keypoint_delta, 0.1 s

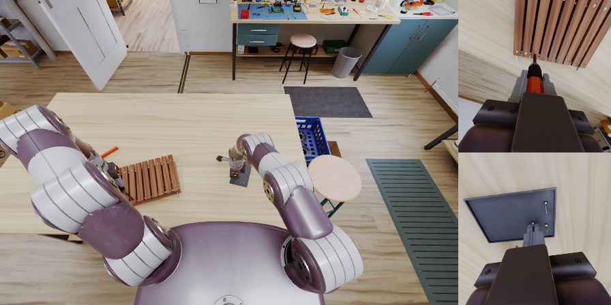R 34 939 469, -1 100 0, -18 0 -98, 2. L -468 741 333, 1 100 -1, 95 0 31, 31. Base. Camera 1714, 0 83 55, 100 0 0

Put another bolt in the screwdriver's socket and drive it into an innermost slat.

R500500500500500495501500504 L501503500471500491529500510 B500500500
